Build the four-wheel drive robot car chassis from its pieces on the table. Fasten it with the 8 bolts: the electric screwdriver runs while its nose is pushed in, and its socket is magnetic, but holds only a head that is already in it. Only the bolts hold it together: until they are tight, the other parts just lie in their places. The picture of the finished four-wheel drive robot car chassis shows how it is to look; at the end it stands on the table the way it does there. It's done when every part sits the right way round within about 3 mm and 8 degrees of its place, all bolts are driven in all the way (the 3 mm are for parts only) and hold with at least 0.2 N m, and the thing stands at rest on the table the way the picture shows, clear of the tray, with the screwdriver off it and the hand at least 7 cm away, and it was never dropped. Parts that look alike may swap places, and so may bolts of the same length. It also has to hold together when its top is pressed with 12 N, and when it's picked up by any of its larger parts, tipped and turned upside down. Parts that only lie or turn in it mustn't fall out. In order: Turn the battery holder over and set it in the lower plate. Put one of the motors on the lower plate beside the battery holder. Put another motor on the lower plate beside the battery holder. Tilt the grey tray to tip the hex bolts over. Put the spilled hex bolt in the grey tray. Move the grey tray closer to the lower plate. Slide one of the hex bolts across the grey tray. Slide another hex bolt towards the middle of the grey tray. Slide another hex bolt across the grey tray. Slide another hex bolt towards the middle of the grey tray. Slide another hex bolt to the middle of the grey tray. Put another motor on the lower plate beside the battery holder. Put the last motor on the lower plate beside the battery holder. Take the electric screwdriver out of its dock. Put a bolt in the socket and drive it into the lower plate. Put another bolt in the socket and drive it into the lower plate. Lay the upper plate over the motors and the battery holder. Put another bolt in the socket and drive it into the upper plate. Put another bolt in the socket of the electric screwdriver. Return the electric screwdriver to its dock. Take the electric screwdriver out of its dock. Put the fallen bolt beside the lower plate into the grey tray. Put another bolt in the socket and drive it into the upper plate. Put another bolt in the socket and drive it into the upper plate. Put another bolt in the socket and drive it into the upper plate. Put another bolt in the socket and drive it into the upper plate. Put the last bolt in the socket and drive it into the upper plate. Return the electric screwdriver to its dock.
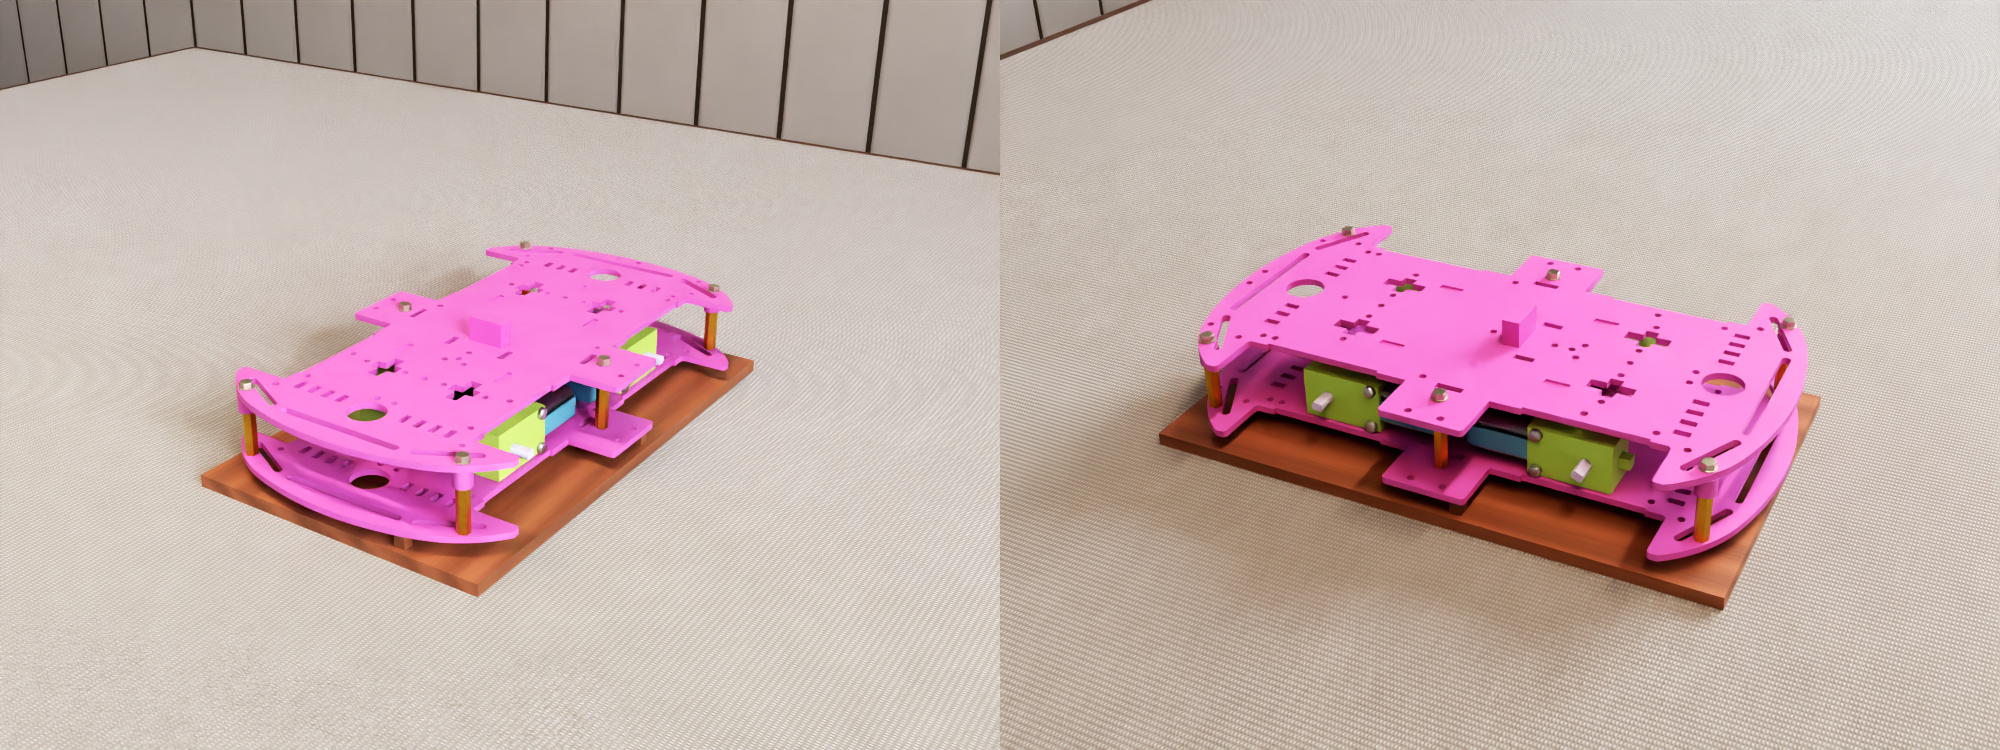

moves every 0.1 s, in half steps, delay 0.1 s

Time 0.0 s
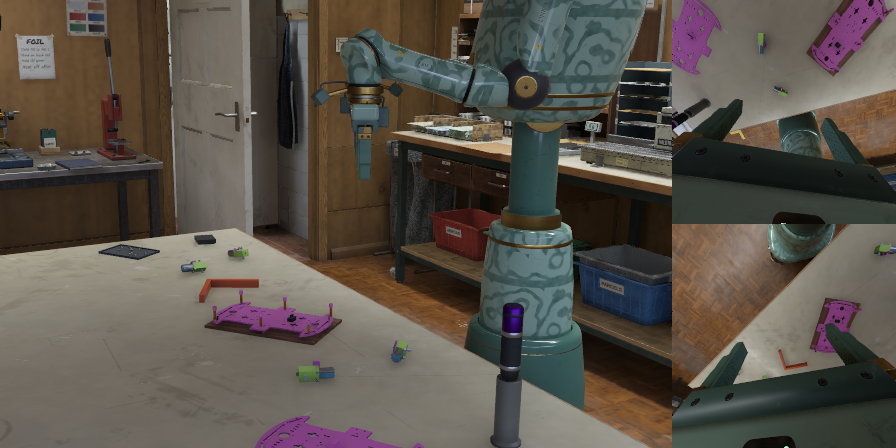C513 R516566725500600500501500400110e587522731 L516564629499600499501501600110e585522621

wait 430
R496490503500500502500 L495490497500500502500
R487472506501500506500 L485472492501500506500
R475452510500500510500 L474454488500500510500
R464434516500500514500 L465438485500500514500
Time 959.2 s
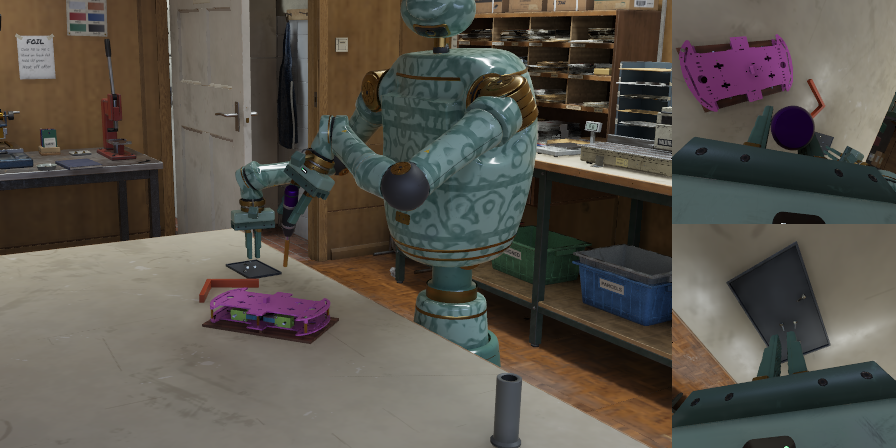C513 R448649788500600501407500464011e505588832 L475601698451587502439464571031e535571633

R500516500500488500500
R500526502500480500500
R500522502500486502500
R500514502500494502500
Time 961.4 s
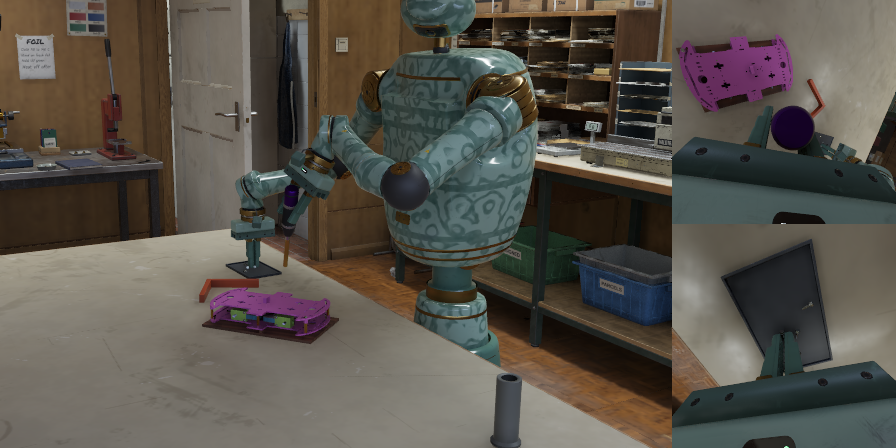C513 R448655788500600501411500454005e505591830 L475601698451587502439464571031e535571633

hold
hold
R500500500500500500497
hold
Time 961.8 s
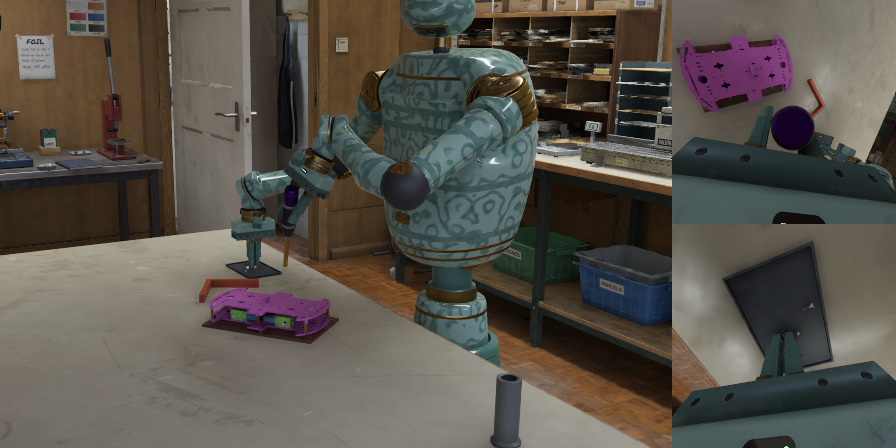C513 R448655787500600501411500454002e506591830 L475601698451587502439464571031e535571633

R500498500
R502490500
R502478500
R502468500500500500507
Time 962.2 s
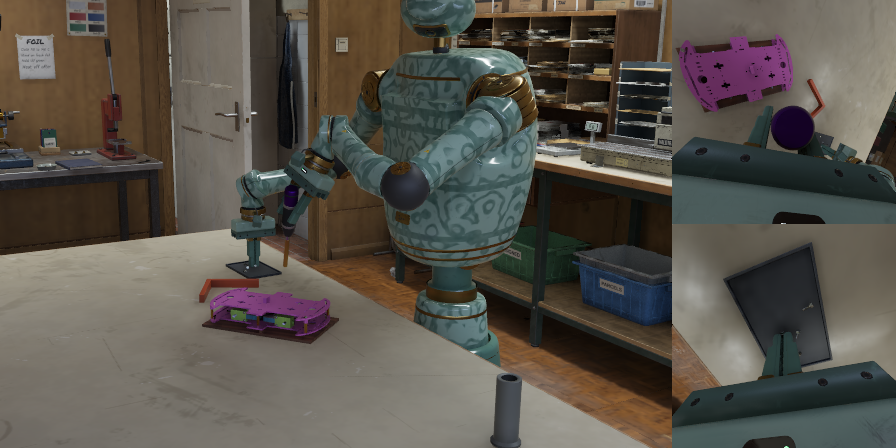C513 R448653787500600501411500454002e505590831 L475601698451587502439464571031e535571633

R500464502
R500468502
R502478500
R500486500
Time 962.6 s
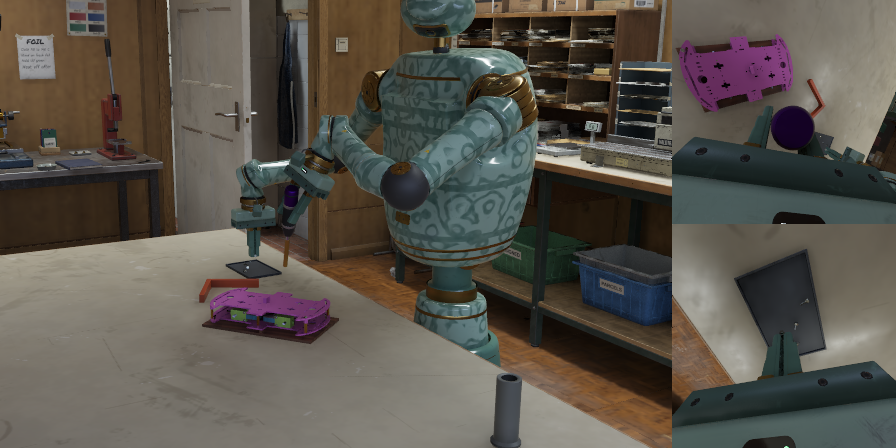C513 R448646788500600501411500454003e504586833 L475601698451587502439464571031e535571633

R500494500
hold
hold
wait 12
R503500493498500498490
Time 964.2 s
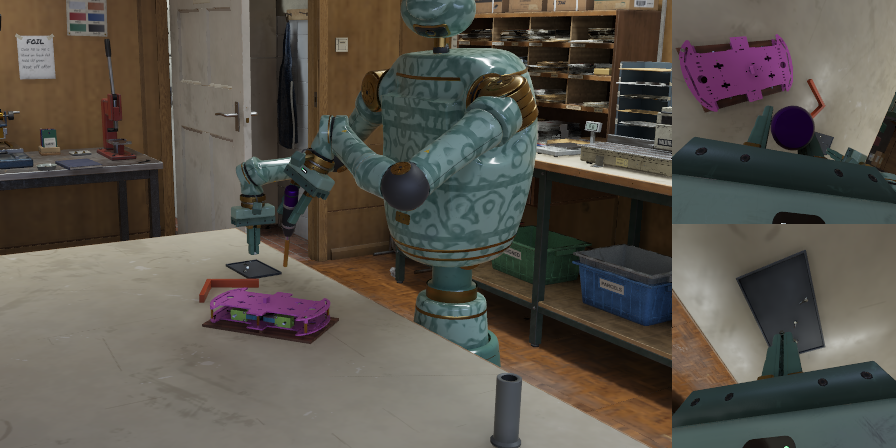C513 R448646788500600501411500455003e503586833 L475601698451587502439464571031e535571633

R512498470489502496500e506512489 L502502498502500500500
R522498444479506493500 L502504498
R529496423470506490500 L502502498
R530496408464506487500
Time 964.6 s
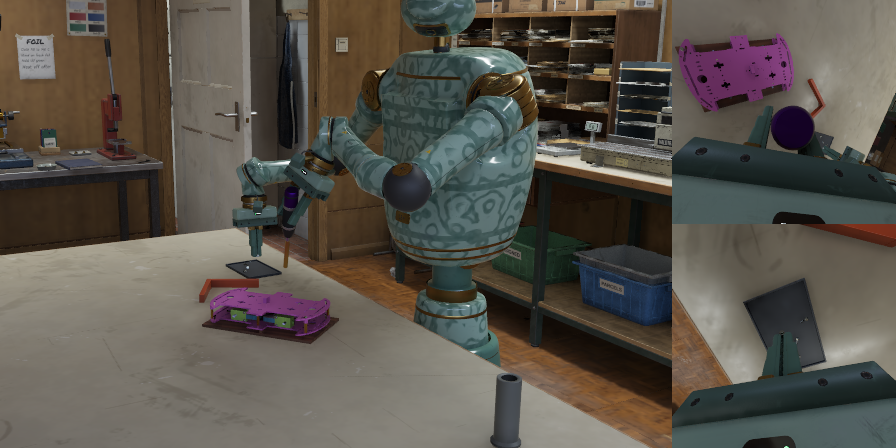C513 R452645776505599486410498457002e505589830 L475602697452587503439464570031e536571633

R530494406464508487500e514532472
R532494406462508488500
R534492406462508488500
R534492406461508486500e525536462
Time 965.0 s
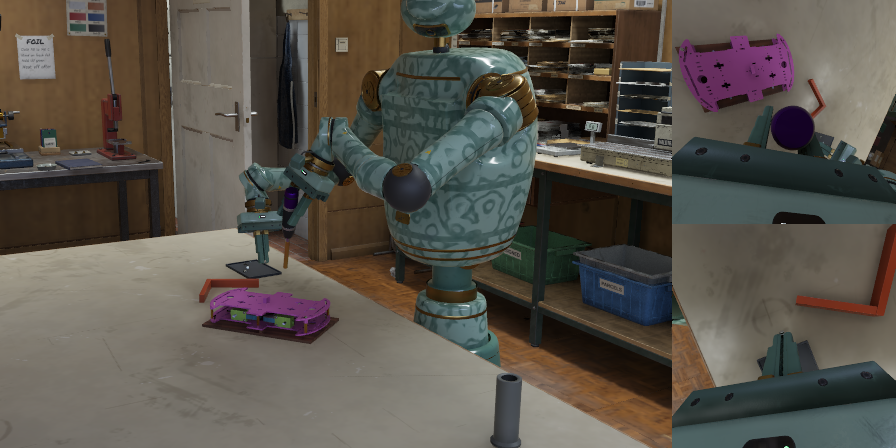C513 R460644753513588455407496464002e508596824 L475602697452587503439464570031e536572633

R534490406461508486500
R534488408462508488500
R534488408462508488500e535536452
R532488408464508487500
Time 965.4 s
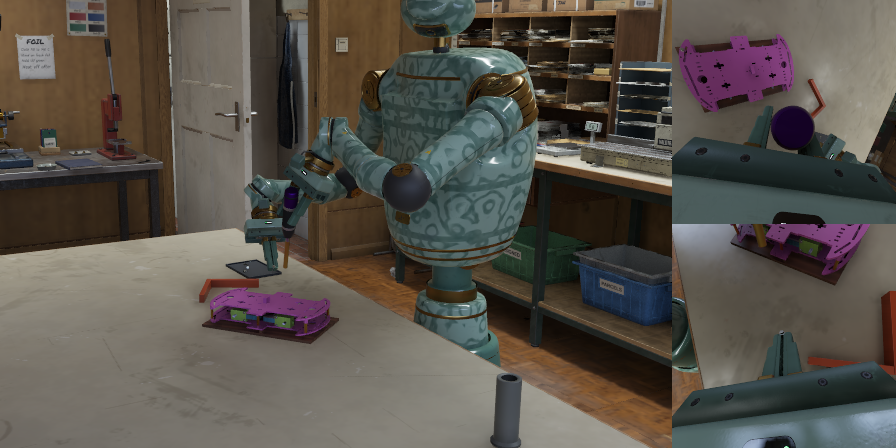C513 R466642735518573434405497470002e514604814 L475602697452587503439464570031e536572633

R529488411464508487500
R526490419468508489500e532526447
R521492440476506491500
R514494461485504494500
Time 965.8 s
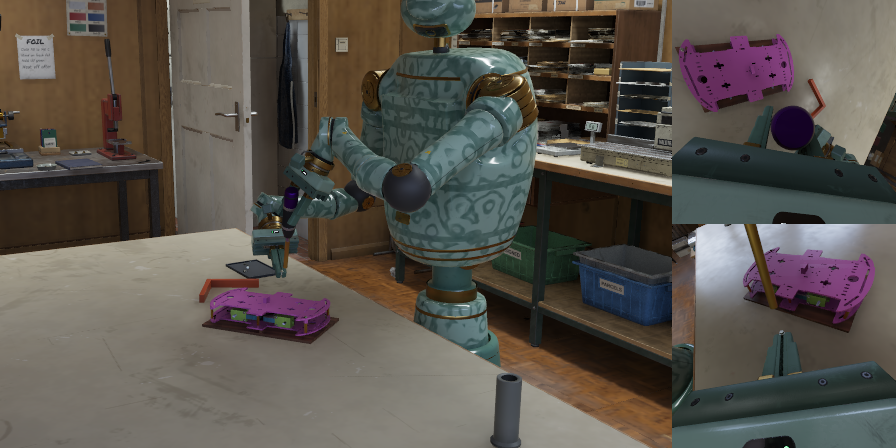C513 R472640717520552417403499476002e521610803 L475602697452587503439464570031e536572633

R507498483
R501498496498500500500
hold
hold
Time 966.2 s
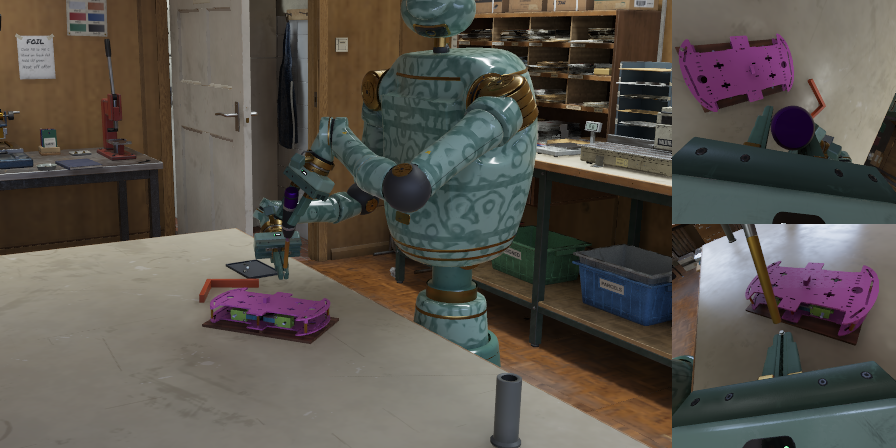C513 R472640715519551416403499477002e521610801 L475602697452587503439464570031e536572633

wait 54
L500500500
L498508502
L497514507
L499510506
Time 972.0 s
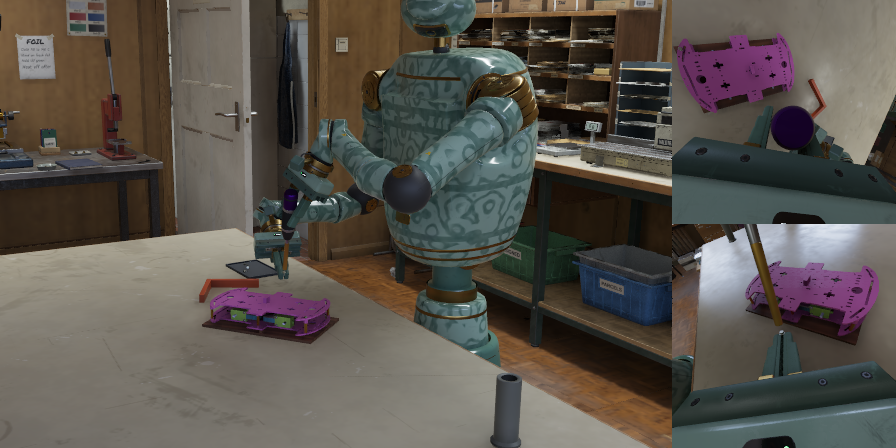C513 R472640715519551416403499477002e521610802 L475604698452587503439464570031e536573634

L501504504
L500502502
L500502502
L500500502
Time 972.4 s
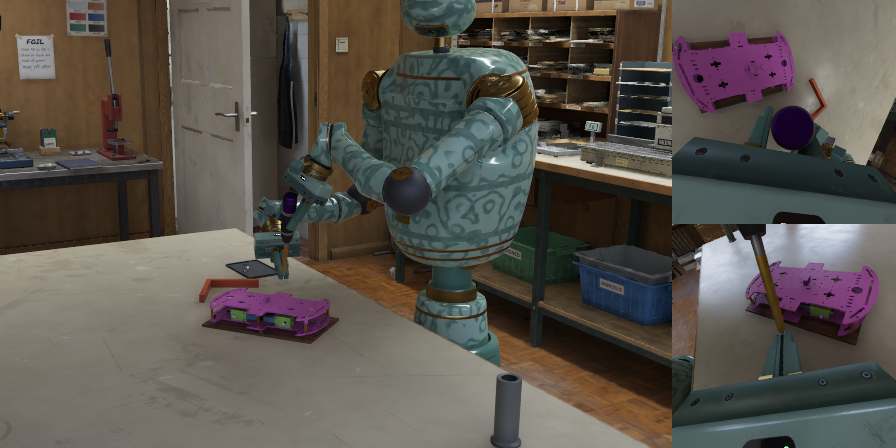C513 R472640715519551416403499477002e521610802 L474605698452587503439464570031e536574634

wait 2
L502500502
hold
L505500503
L503500504
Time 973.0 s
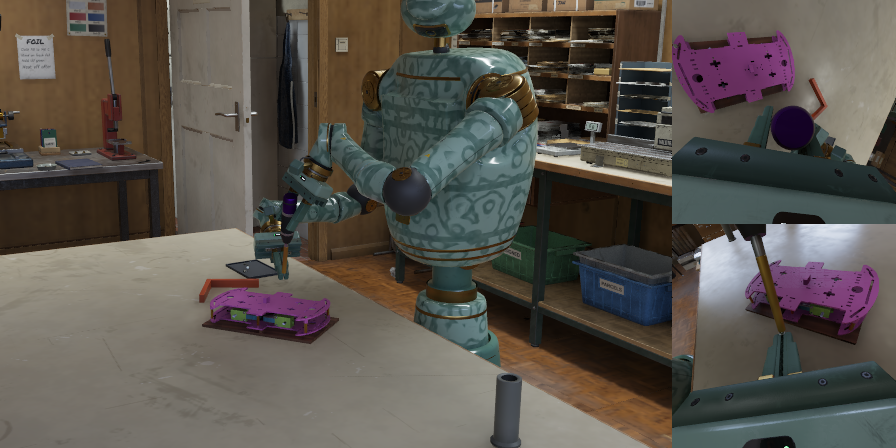C513 R472640715519551416403499477002e521610802 L475605699451587503439464570031e536574634

L501498504
L499498504
L498500502
L500502500
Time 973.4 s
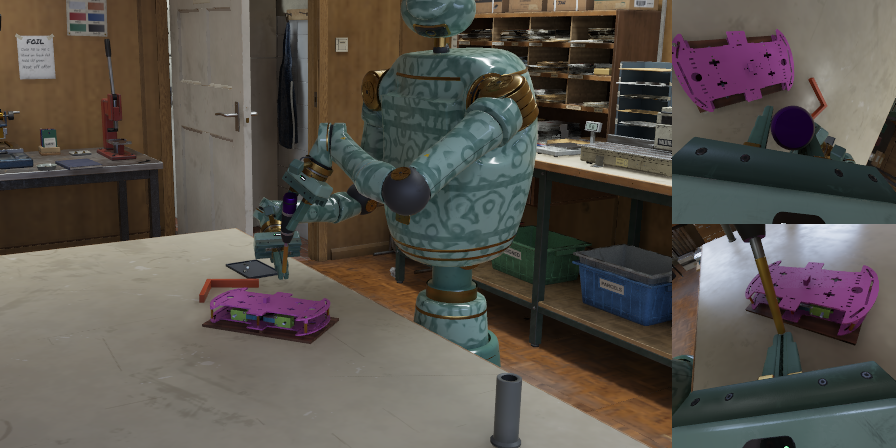C513 R472640715519551416403499477002e521610802 L474605699452587503439464570031e536574635

L502502500
L502504502
L503506504
L501506504
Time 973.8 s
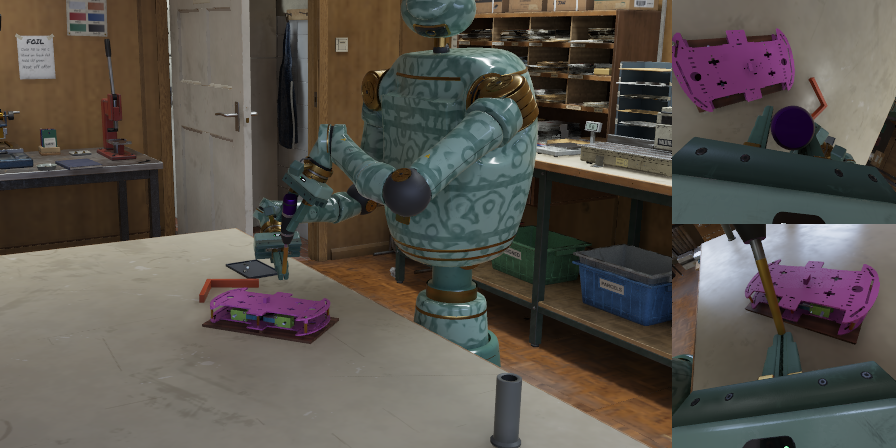C513 R472640716519552417403499477002e521610802 L474606699451587503439463570031e536574635

L501506504
L500506502
L500508502
hold
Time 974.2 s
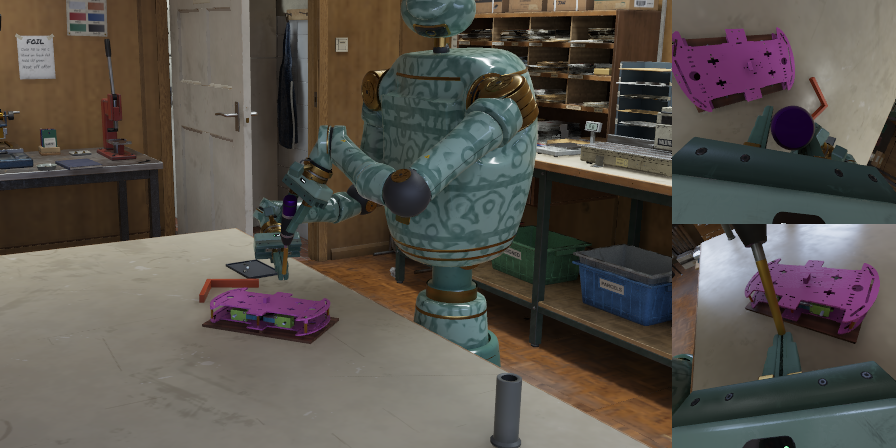C513 R472640716519552417403499477002e521610802 L474607699452587503439463570031e536575635

hold
hold
hold
hold
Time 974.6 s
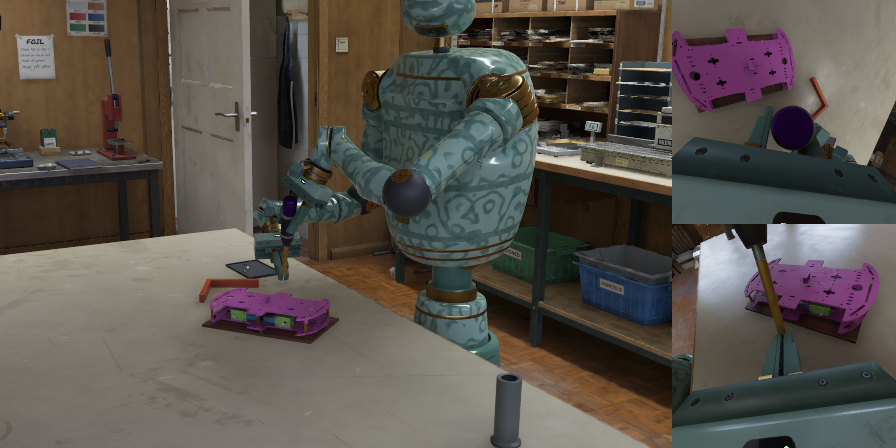C513 R472640716519552417403499477003e521610802 L474607699452587503439464570031e536575635

hold
hold
hold
L501504504
